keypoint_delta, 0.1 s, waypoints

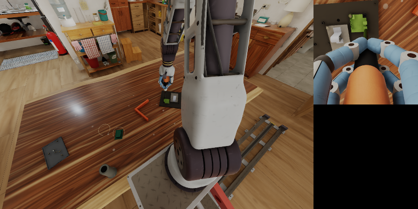R 62 463 561, 0 100 0, -98 0 20, 0, tips 20 -4 146, 18 9 146, -18 7 146, -18 -6 146. Base. Head -34 50. Camera 1372, 0 77 64, 100 0 0

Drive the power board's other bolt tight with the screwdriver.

R498498500500500504500500504t498512494i500484492m500483491r500516492 B500500500 E503500
